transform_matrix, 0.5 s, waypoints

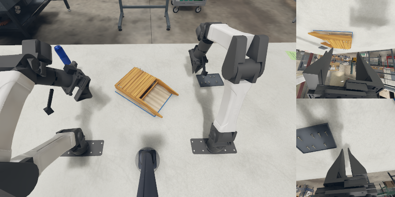R 459 -278 830, 18 5 -98, -10 99 3, 14. L 247 256 940, 45 -48 -75, 75 66 3, 70. Camera -90 -1 1392, 55 -1 -84, -2 -100 0
right matrix: -0.979 -0.103 0.175 0.459 -0.096 0.994 0.050 -0.278 -0.179 0.032 -0.983 0.830; gripper: 0.014
left matrix: -0.479 0.754 0.448 0.247 0.582 0.656 -0.481 0.256 -0.657 0.031 -0.754 0.940; gripper: 0.070

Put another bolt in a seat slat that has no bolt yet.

right matrix: -0.997 0.066 0.028 0.427 0.067 0.998 0.015 -0.360 -0.027 0.017 -0.999 0.804
left matrix: -0.479 0.755 0.448 0.247 0.583 0.655 -0.481 0.256 -0.656 0.031 -0.754 0.940
